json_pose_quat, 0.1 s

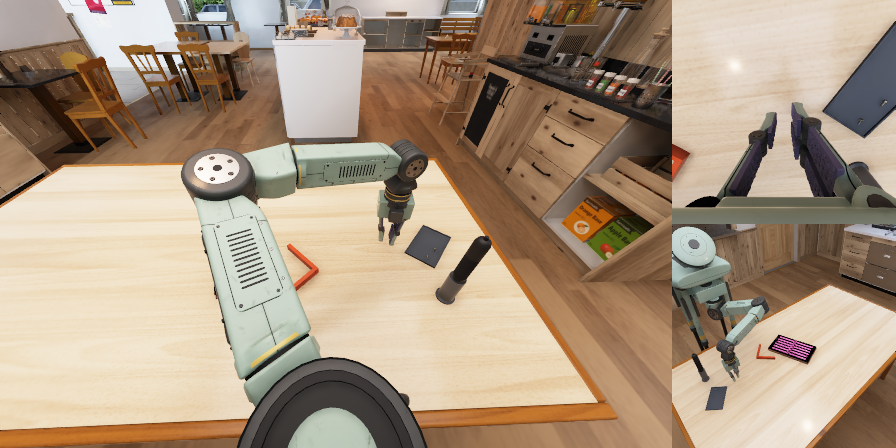R 672 -167 65, 1 1 -100, -13 -99 -1, 18. Base. Head -2 45. Camera 237 -3 556, 71 -2 -71, -4 -100 0
{"arm": {"position": [0.672, -0.167, 0.065], "rotation": [0.005, -0.998, 0.065, -0.004], "gripper": 0.018}, "base": [0.000, 0.000, 0.000], "head": [-0.035, 0.787]}

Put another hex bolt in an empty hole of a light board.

{"arm": {"position": [0.660, -0.215, 0.054], "rotation": [0.000, -0.996, 0.091, -0.004]}}
